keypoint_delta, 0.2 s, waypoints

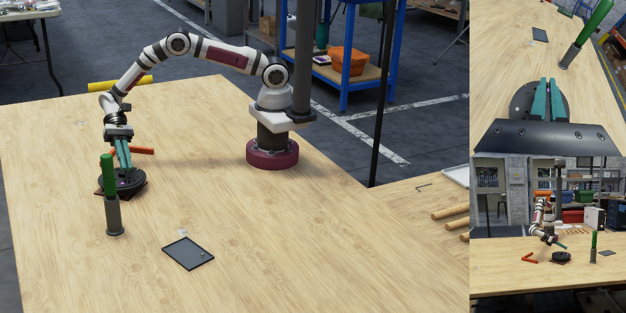R -312 755 1435, 29 50 -82, -86 -24 -45, 6. Camera 1605, 0 45 89, 100 1 0

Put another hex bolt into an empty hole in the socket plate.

R489503521475492485483497496
